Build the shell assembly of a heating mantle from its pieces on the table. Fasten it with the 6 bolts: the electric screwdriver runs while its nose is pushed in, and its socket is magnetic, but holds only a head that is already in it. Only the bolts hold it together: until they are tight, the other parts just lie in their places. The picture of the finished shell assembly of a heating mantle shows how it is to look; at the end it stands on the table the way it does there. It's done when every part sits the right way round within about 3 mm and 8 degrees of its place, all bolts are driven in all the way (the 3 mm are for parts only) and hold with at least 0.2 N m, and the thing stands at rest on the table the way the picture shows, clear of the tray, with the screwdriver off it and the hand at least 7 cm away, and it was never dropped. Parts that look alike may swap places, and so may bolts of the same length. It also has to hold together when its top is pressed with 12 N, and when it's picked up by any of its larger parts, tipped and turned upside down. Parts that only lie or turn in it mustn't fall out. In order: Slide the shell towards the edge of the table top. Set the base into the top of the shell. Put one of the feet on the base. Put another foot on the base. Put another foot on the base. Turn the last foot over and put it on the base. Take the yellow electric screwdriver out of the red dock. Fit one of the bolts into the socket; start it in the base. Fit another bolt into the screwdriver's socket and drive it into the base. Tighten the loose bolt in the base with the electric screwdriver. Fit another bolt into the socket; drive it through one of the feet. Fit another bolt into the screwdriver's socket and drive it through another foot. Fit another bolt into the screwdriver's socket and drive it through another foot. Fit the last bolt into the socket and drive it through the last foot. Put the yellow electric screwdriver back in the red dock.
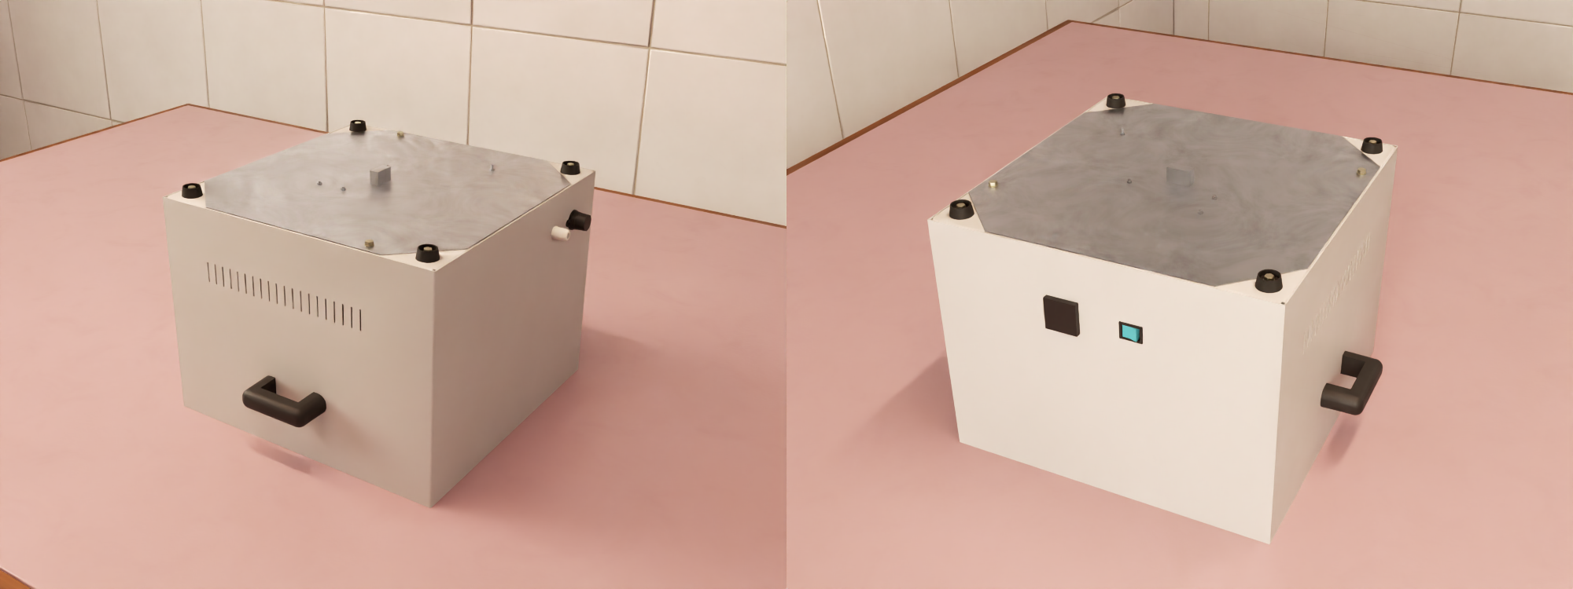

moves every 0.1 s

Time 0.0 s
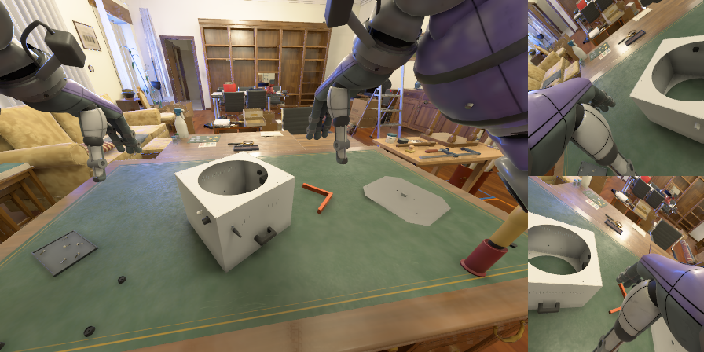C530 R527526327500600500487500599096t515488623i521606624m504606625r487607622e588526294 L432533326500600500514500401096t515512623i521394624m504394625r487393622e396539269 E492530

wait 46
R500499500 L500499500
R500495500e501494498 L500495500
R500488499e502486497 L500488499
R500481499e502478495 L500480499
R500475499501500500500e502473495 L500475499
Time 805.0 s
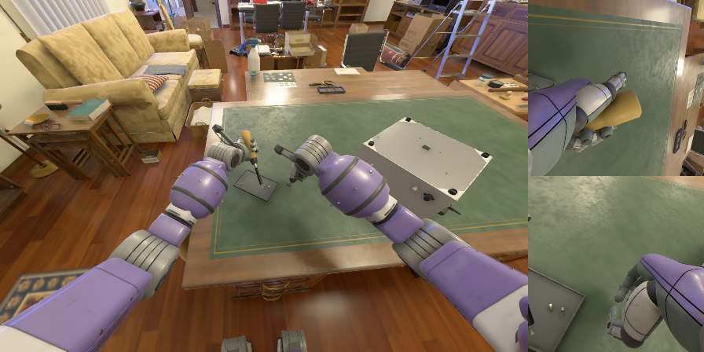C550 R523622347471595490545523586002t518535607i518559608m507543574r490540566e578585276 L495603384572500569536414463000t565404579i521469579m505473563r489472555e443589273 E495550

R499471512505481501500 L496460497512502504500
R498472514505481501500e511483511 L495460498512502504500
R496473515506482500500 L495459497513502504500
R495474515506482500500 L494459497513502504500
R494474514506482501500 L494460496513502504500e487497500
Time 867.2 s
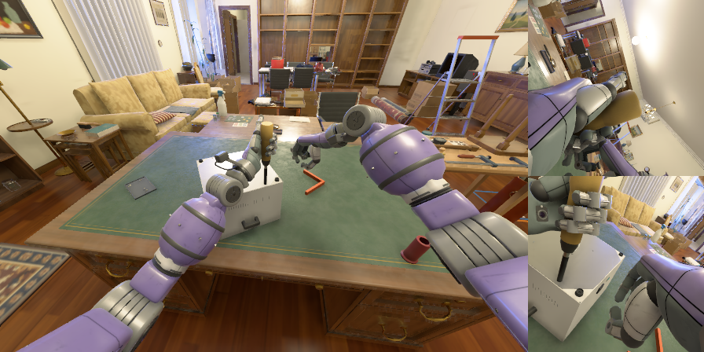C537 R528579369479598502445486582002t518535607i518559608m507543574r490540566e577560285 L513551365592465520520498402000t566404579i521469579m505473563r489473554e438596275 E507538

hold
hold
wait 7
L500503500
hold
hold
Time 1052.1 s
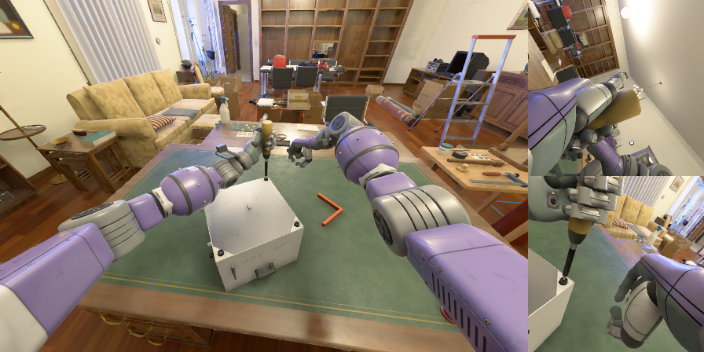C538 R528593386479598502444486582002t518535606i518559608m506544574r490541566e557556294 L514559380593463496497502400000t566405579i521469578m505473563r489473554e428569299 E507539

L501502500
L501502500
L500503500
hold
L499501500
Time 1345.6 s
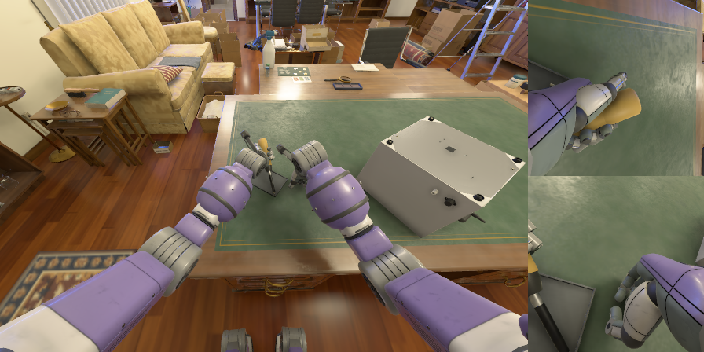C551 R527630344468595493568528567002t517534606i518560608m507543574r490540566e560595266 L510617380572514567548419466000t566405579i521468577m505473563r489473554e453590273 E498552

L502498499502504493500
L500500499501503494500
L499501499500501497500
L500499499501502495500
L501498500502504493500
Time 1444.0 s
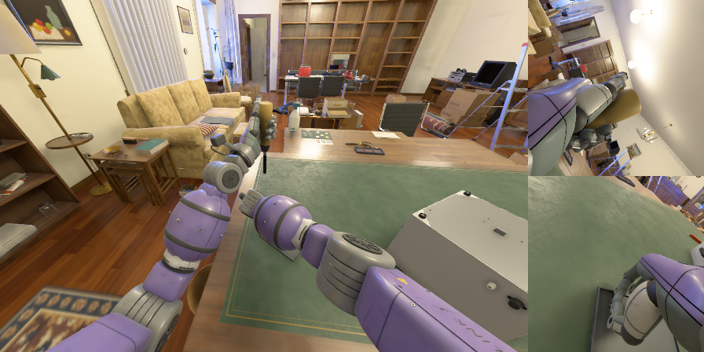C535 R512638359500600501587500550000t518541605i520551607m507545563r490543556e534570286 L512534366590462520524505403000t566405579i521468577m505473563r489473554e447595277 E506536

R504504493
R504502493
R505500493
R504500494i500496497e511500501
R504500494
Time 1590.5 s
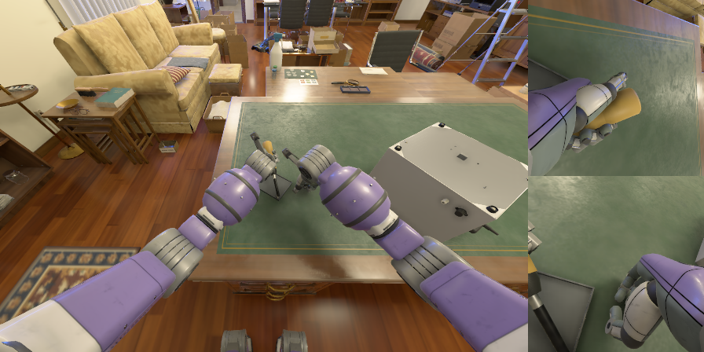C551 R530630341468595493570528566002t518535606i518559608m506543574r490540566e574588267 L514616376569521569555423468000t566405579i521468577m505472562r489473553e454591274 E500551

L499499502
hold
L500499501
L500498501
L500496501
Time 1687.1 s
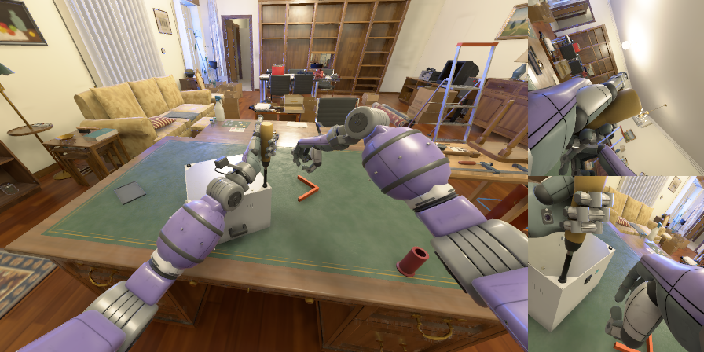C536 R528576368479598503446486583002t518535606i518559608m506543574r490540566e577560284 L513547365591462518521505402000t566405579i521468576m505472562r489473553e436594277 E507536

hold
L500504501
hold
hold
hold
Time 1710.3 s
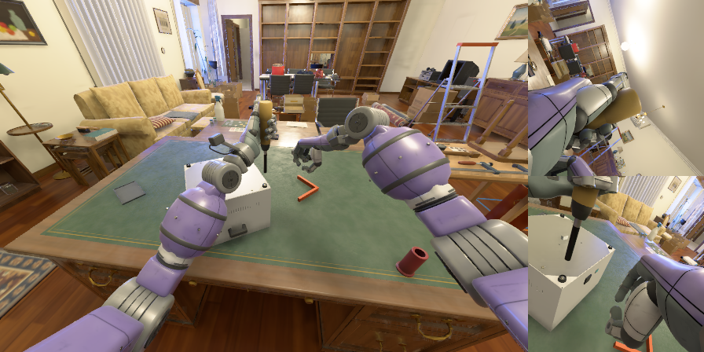C536 R528576368479598503446486583002t518535606i518559608m506543574r490540566e577560284 L512534365590461518521505402000t566405579i521468576m505472562r489473553e443594279 E508536

B498491500
B498487500
B498484500
B498482500
B497479500
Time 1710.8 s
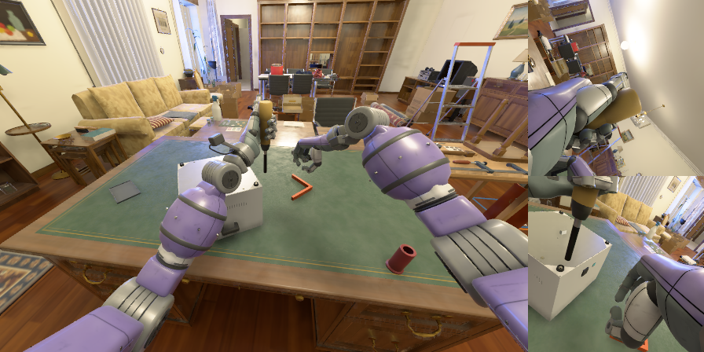C536 R528576368479598503446486583002t518535606i518559608m506543574r490540566e576560284 L512534365590461518521505402000t566405579i521468576m505472562r489473553e441594279 E507536

B497476500
B496474500
B496472500
B496470500
B495467500
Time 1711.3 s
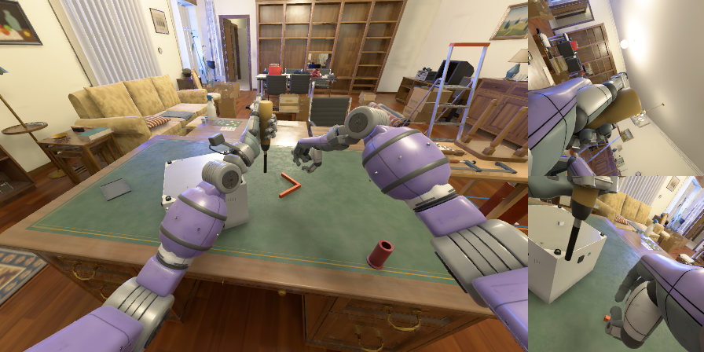C536 R529576368479598503446486583002t518535606i518559608m506543574r490540566e576560284 L512534365590461518521505402000t566405579i521468576m505472562r489473553e441594280 E508536

B495465500
B495464500
B495462500
B495461500
B494460500
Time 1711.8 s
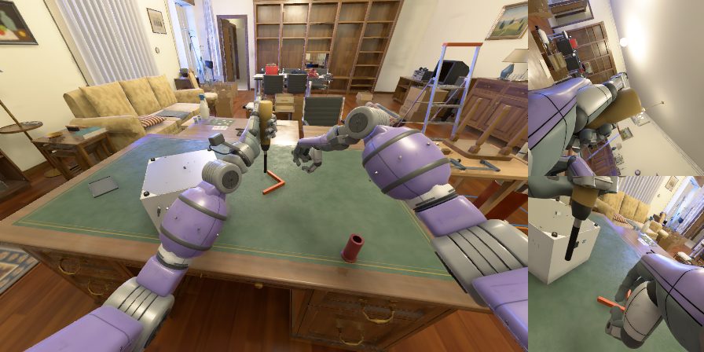C536 R528576368479598503446486583002t518535606i518559608m506543574r490540566e576560284 L512534365590461518521505402000t566405579i521468576m505472562r489473553e441594280 E508536

B494460500
B494459500
B494459500
B494459500
B495460500
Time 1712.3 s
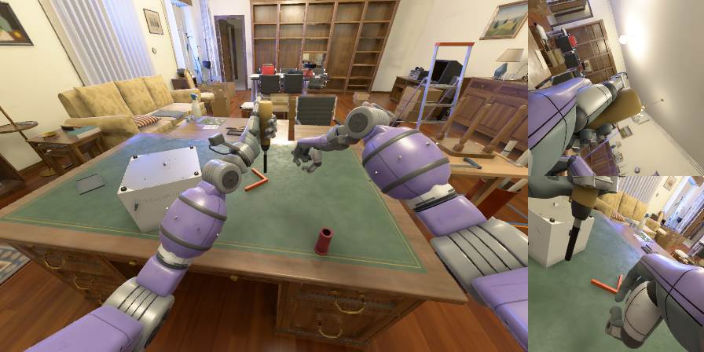C536 R528576368479598503446486583002t518535606i518559608m506543574r490540566e575560284 L512534365590461518521505402000t566405579i521468576m505472562r489473553e440594280 E507536

B495460500
L499500501 B495460500
B494461500
B494463500
B495465500
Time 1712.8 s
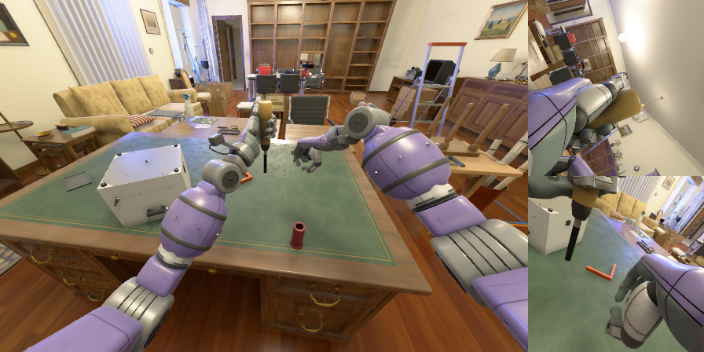C536 R528576368479598503446486583002t518535606i518559608m506543574r490540566e575560284 L512534365590461518521505402000t566405579i521468576m505472562r489473553e440594280 E507536

B496467500
B496468500
B496470500
B496473500
B496475500
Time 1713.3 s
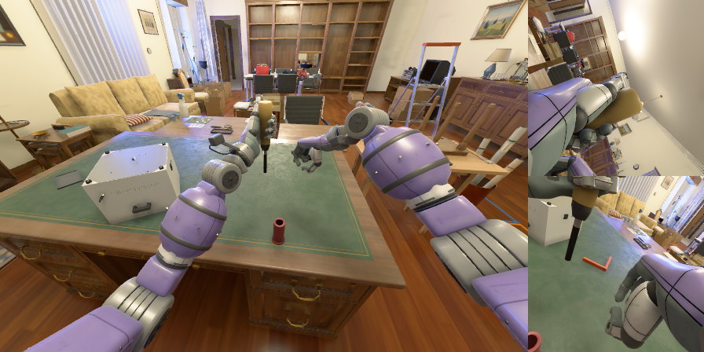C536 R528576368479598503446486583002t518535606i518559608m506543574r490540566e576560284 L512534365590461518521505402000t566405579i521468576m505472562r489473553e441594280 E507536

B497478500
B497480500
B498484500
B498487500
B499490500
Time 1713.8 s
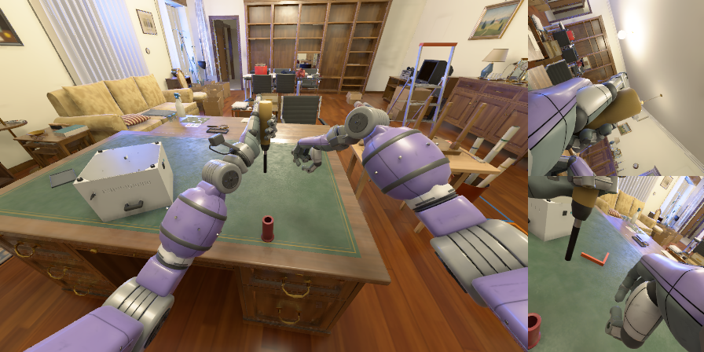C536 R528576368479598503446486583002t518535606i518559608m506543574r490540566e577560284 L512534365590461518521505402000t566405579i521468576m505472562r489473553e442594279 E507536

B499493500
B499496500
hold
hold
hold
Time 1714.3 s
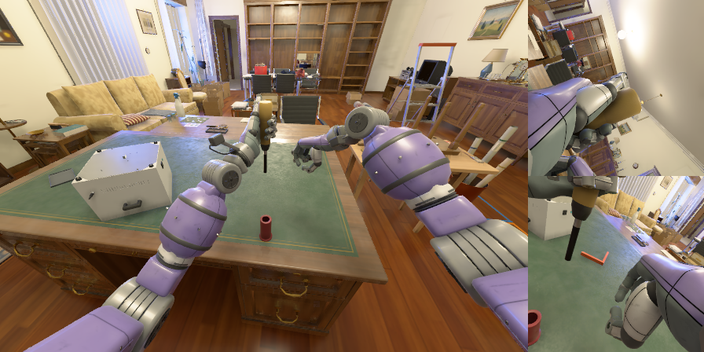C536 R528576368479598503446486583002t518535606i518559608m506543574r490540566e577560284 L512534365590461518521505402000t566405579i521468576m505472562r489473553e443594279 E507536

hold
hold
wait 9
E500508
E500524
E500539
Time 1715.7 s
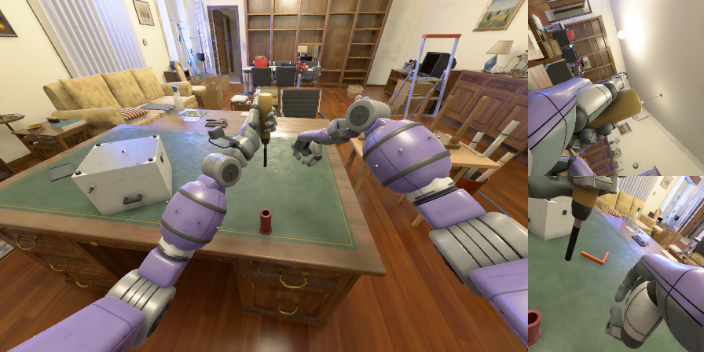C538 R528575368479598503446486583002t518535606i518559608m506543574r490540566e577559284 L512533366590461518521505402000t566405579i521468576m505472562r489473553e442593280 E507539

E500539
hold
hold
hold
hold
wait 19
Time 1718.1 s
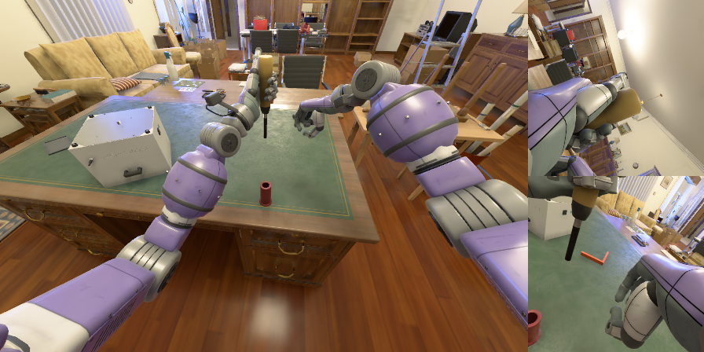C545 R528573370479598503446486583002t518535606i518559608m506543574r490540566e577557285 L512530367590461518521505402000t566405579i521468576m505472562r489473553e443591281 E507545

L500502497
L501506493500498501500
L501519488500497501500
L501533484500497501500
L500542483500496501500
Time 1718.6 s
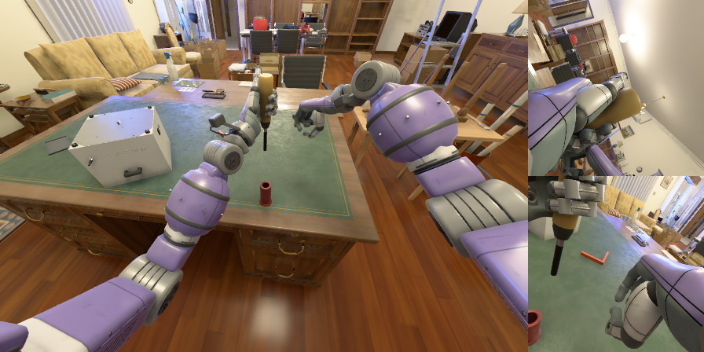C545 R528573370479598503446486583002t518535606i518559608m506543574r490540566e577557285 L512541362590462522525505403000t566405579i521468576m505472562r489473553e444596274 E507545

L501545481501496501500
L502542482501497501500
L501538486500497501500
L500533491
L501524495
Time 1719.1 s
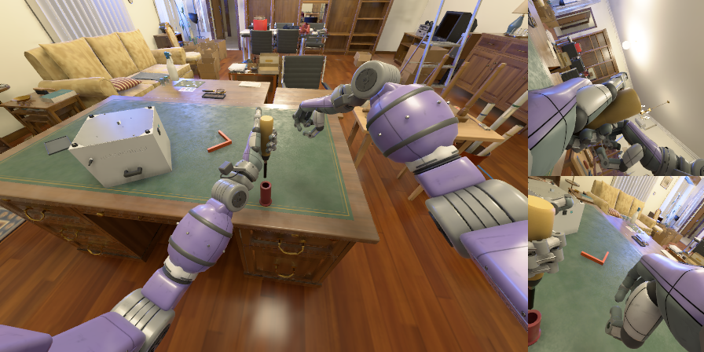C545 R528573370479598503446486583002t518535606i518559608m506543574r490540566e577557285 L513561355589462526531506405000t566405579i521468576m505472562r489473553e442603259 E507545

L501515498
hold
L501500500500500501500
hold
L500499500
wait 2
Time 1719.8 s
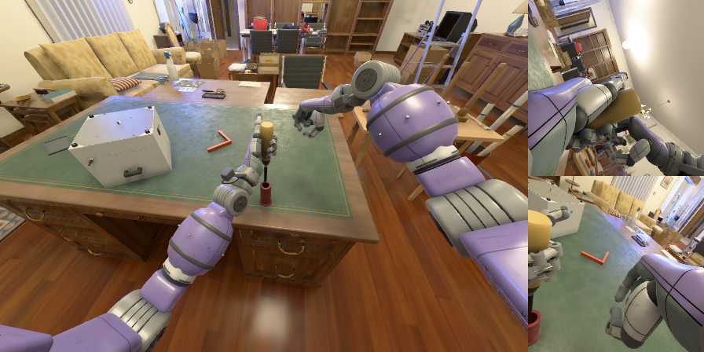C545 R528573370479598503446486583002t518535606i518559608m506543574r490540566e577557285 L513564354589463526531506405000t566405579i521468576m505472562r489473553e441603259 E507545

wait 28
L500500500
L501501499
L501503499
L501504499
L501505500
L501506500
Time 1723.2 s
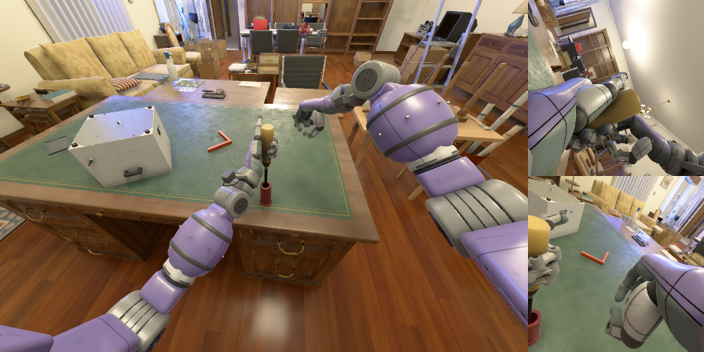C545 R528573370479598503446486583002t518535606i518559608m506543574r490540566e577557285 L513565354589463526531506405000t566405579i521468576m505472562r489473553e440603258 E507545

L500506500
L499505500
L500505500
L500505500
L500505500
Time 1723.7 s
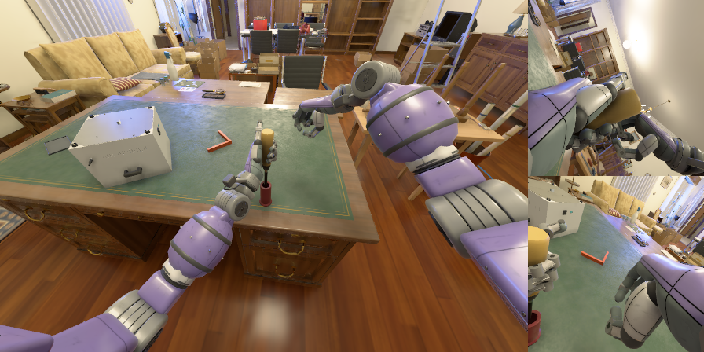C545 R528573370479598503446486583002t518535606i518559608m506543574r490540566e577557285 L513569354589463526531506405000t566405579i521468576m505472562r489473553e439603259 E507545

L500505500
L500505500
L500505500
L501506500
L501506500
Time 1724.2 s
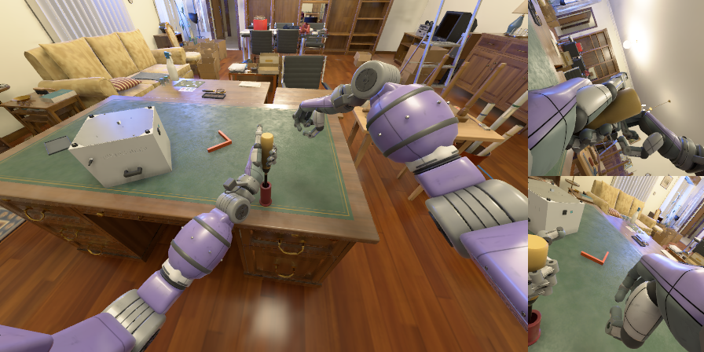C545 R528573370479598503446486583002t518535606i518559608m506543574r490540566e577557285 L513572354589462526531506405000t566405579i521468576m505472562r489473553e438603259 E507545

L500505500
L500505500
L500505500
L500505499
L500505499
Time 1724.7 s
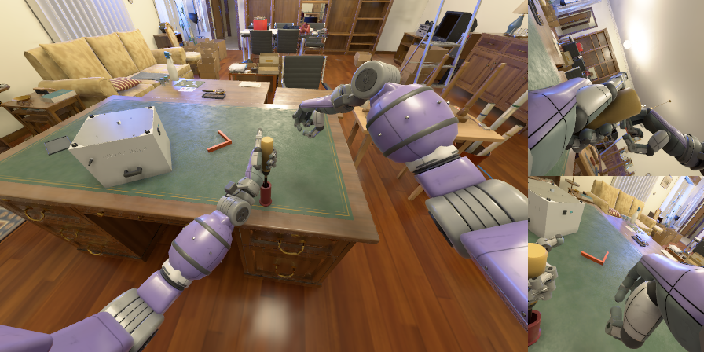C545 R528573370479598503446486583002t518535606i518559608m506543574r490540566e577557285 L513575354589463526531506405000t566405579i521468576m505472562r489473553e437602259 E507545

L501506500
L501506500
L500505500
L500505500
L500505500
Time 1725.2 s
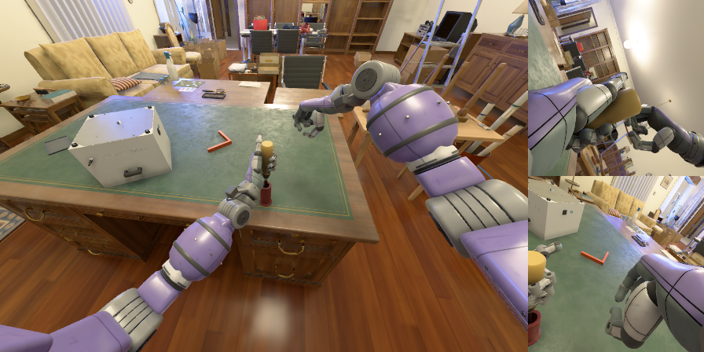C545 R528573370479598503446486583002t518535606i518559608m506543574r490540566e577557285 L513578354589462526531506405000t566405579i521468576m505472562r489473553e437602259 E507545

L500506500
L500506500
L500505500
L500505500
L500506500
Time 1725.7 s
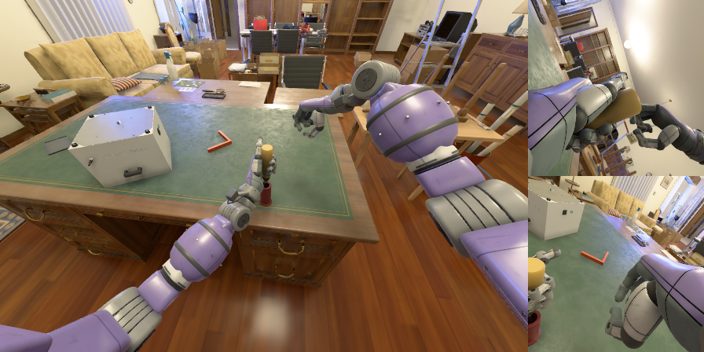C545 R528573370479598503446486583002t518535606i518559608m506543574r490540566e577557285 L513581354589462526531506405000t566405579i521468576m505472562r489473553e436602259 E507545

L500506500
L500505500
L500505500
L500505500
L500505500
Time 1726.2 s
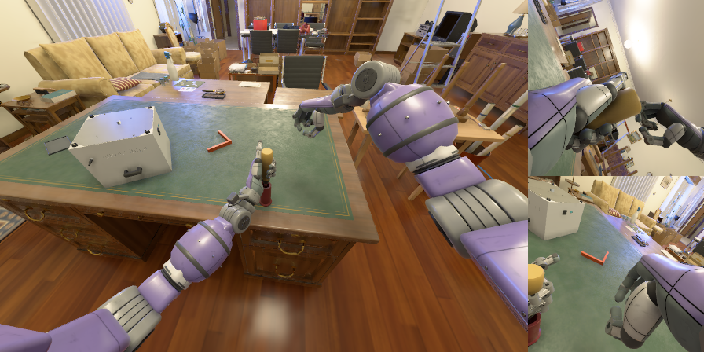C545 R528573370479598503446486583002t518535606i518559608m506543574r490540566e577557285 L513584354589463526531506405000t566405579i521468576m505472562r489473553e436602260 E507545

L500505500
L500505500
L501506500
L501506500
L501505500
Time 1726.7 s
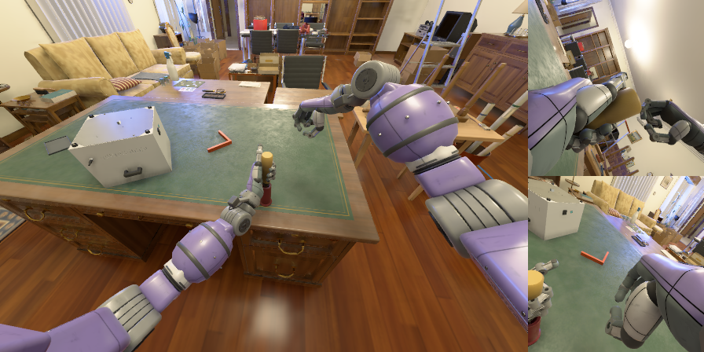C545 R528573370479598503446486583002t518535606i518559608m506543574r490540566e577557285 L513587354589463526531506405000t566405579i521468576m505472562r489473553e436602260 E507545

L500505500
L500505500
L500505500
L500499500
hold
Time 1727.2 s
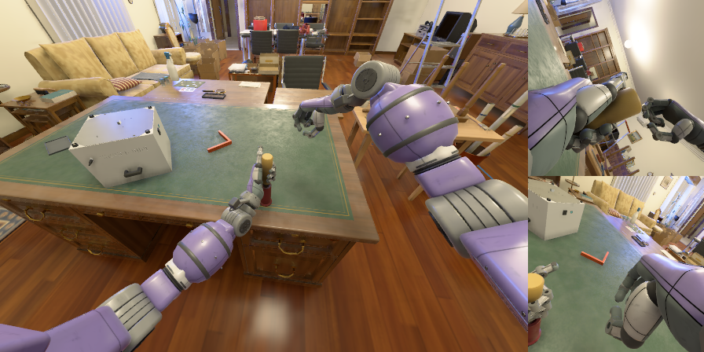C545 R528573370479598503446486583002t518535606i518559608m506543574r490540566e577557285 L513589354589463526531506405000t566405579i521468576m505472562r489473553e436602261 E507545

hold
hold
hold
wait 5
L500500500500500500500i500500496m500499497r499498498
Li500495499m500494503r499494505
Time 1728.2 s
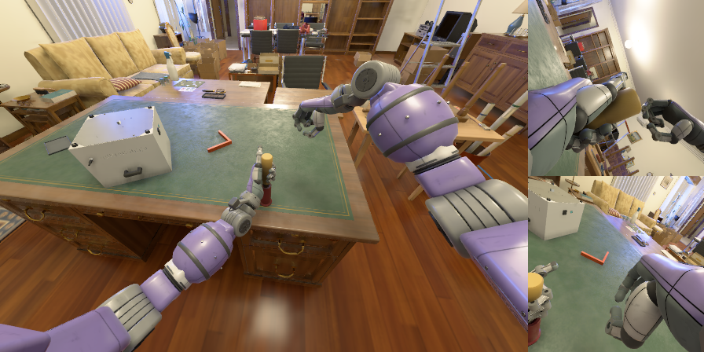C545 R528573370479598503446486583002t518535606i518559608m506543574r490540566e577557285 L513589354589462526531506405000t566405579i521468576m505472562r489473554e436602261 E507545

Li501487498m500485513r499486515
Li501486497m500482514r499483516
Li501488496m500480509r500482512
Li501491494m501484503r500486506
Li501490496m501481507r500483509
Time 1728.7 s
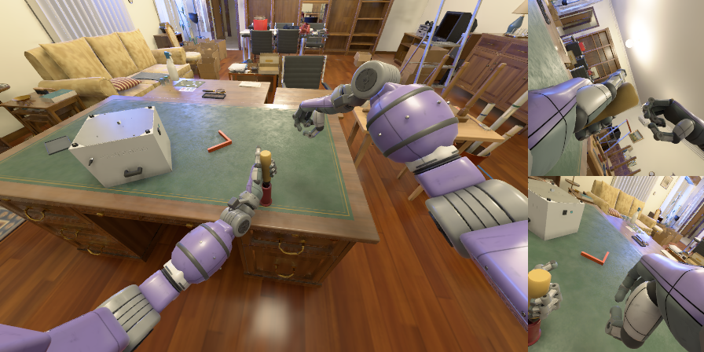C545 R529573370479598503446486583002t518535606i518559608m506543574r490540566e578557285 L513589354589464527531506405000t567403575i522450584m505454579r488456574e436602260 E507545

L501499498t497501504i501490495m500482505r499485506
L500498497t496502507i501491496m500481508r499485509
L499498496t495502508i501492495m500486506r499489506
L498498496t493502509i500491499m499485507r499488510
L498499496t492502509i500490500m500490506r500497507
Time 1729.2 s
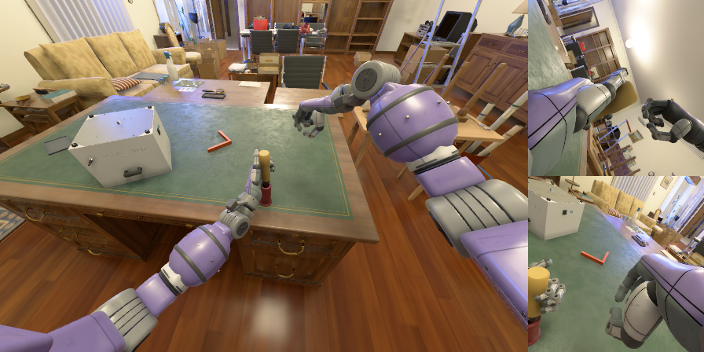C545 R528573370479598503446486583002t518535606i518559608m506543574r490540566e577557285 L512589352589463527531506405000t570404575i522438590m504430592r487435588e435602259 E507545

L498499497501500499500t491502510i500489500m500499509r501500508
L499500497t489501509i501488503m500501510r501499509
Lt487499508i501490502m500501509
Lt486498507i501481508m500487511r499483514
Lt486497505i502484507
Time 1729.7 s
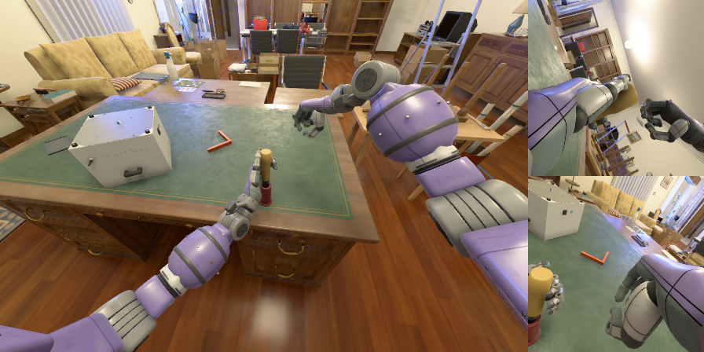C545 R528573370479598503446486583002t518535606i518559608m506543574r490540566e577557285 L511589351589462526531506405000t565408584i522417600m504423608r487427604e434602258 E507545

L499499500t486496502i502487506r499483508
Lt495497499i503497503m500496502r500494501
Lt504499496i500506502r500501498
Lt508500496i500509501r500505497
Lt507500496i499508501
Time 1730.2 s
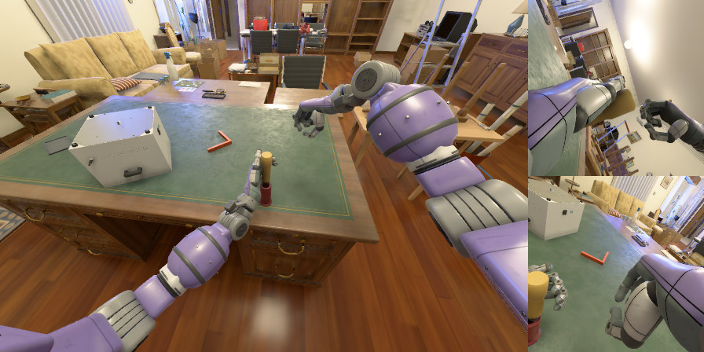C545 R528573370479598503446486583002t518535606i518559608m506543574r490540566e577557285 L511589351589462526531506405000t561404581i524416605m505416611r487420606e434602258 E507545

hold
Lt502500499
Li500501500
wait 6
L498500502
L494501508
L487503510
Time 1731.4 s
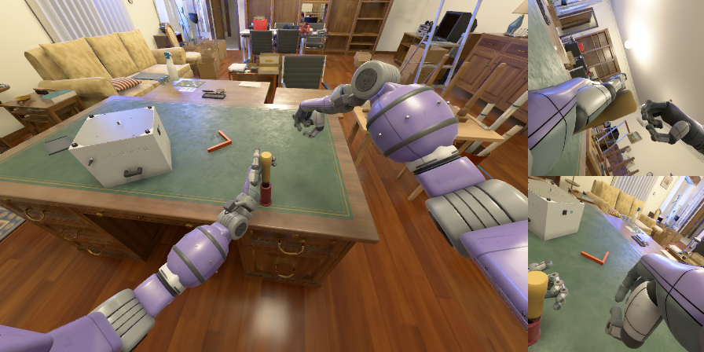C545 R528573370479598503446486583002t518535606i518559608m506543574r490540566e577557285 L510589353589463526531506405000t564404580i523419605m505416611r487421606e433602259 E507545

L478507505
L472509497
L470505490
L472497488
L477485491
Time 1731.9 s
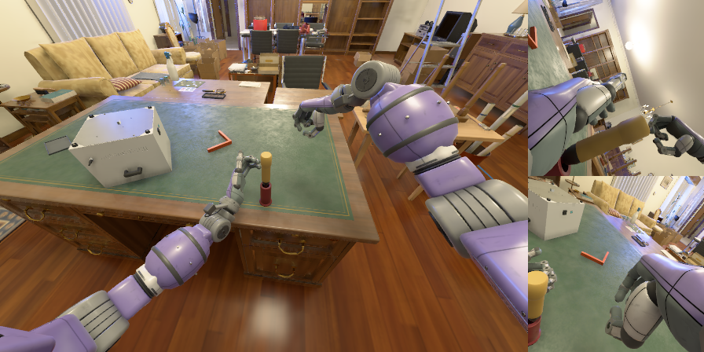C545 R528573370479598503446486583002t518535606i518559608m506543574r490540566e577557285 L496591351589463526531506405000t564404580i523419605m505416611r487421606e422599257 E507545

L482475495
L485470496
L487471496
L489475496
L493483498
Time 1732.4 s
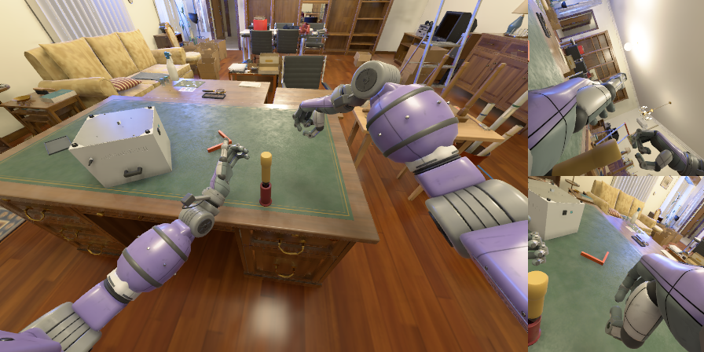C545 R528573370479598503446486583002t518535606i518559608m506543574r490540566e577557285 L489577349589463526531506405000t564404580i523419605m505416611r487421606e414597252 E507545

L496491499
hold
hold
hold
hold
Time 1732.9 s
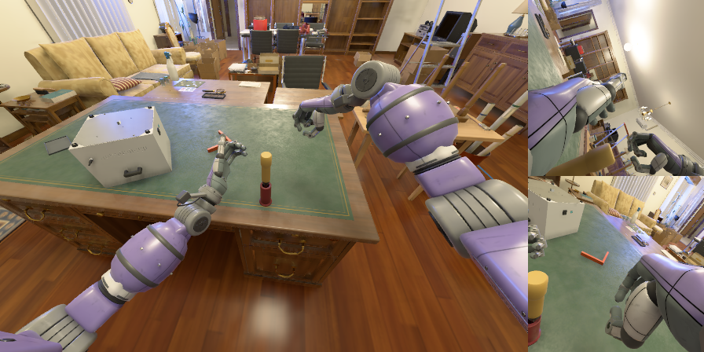C545 R528573370479598503446486583002t518535606i518559608m506543574r490540566e577557285 L488575348589463526531506405000t564404580i523419605m505416611r487421606e413596252 E507545

hold
hold
hold
hold
hold
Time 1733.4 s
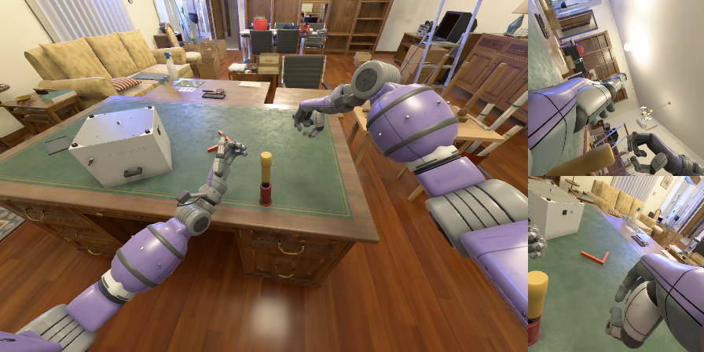C545 R528573370479598503446486583002t518535606i518559608m506543574r490540566e577557285 L488575348589462526531506405000t564404580i523419605m505416611r487421606e413596252 E507545

done
